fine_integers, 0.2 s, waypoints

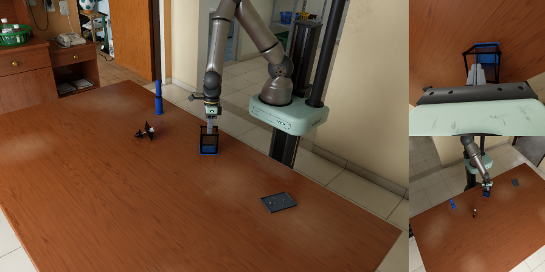R 421 -57 106, 15 15 -98, -64 -74 -21, 0. Base. Camera 1297 812 848, -59 -61 -53, -73 68 4
42088,-5652,10574,-27576,10271,-1355,0,0,0,0

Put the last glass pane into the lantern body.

42096,-5729,10504,-27635,10086,-1373,476,4,-19,-1
